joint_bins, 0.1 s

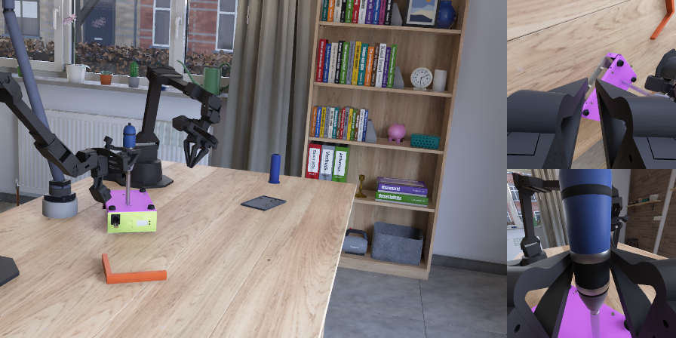R joints 68 3 135 2 -53 -1, 241 -26 978, 39 92 9, 92 -39 0, 34. L joints 39 15 84 28 72 10, 363 103 936, -15 -45 -88, -34 -81 48, 9. Camera 897 -1465 1298, -21 95 -22, 97 23 7

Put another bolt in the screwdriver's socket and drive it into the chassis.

128 129 128 128 128 128 114 121 133 125 122 129 114 37
